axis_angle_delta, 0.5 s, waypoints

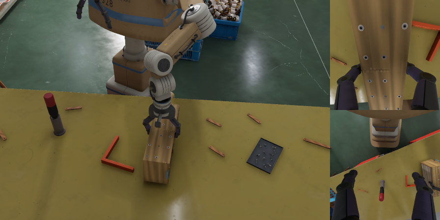R 284 9 1133, 0 0 -100, 0 100 0, 126, tips 0 -74 146, 0 74 147. L 466 420 879, 0 0 -100, 36 -93 0, 80, tips 0 46 146, 0 -51 147. Base. Camera 1164 809 1781, -63 -34 -70, -49 87 1

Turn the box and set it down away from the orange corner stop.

right position: 0.0 0.0 0.0; rotation: 0.94 0.33 -0.05 0.1
left position: -1.5 -1.7 2.3; rotation: -0.01 0.00 -1.00 7.6; gripper: 6.5; thumb: 0.0 -3.3 -0.7; index: 0.0 5.0 -1.1
base: 0.0 0.0 0.0
